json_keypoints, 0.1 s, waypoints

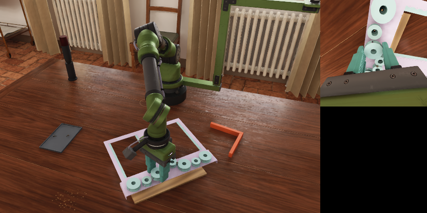R 526 151 850, 0 0 -100, -37 -93 0, 40. Camera 1028 359 1478, -76 -30 -58, -35 93 -1
{"arm": {"points": [525.8, 151.9, 970.0, 537.2, 179.1, 849.9, 515.1, 123.5, 850.1]}}

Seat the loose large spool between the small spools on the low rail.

{"arm": {"points": [524.6, 150.9, 964.6, 536.0, 177.9, 844.7, 514.8, 124.6, 844.4]}}
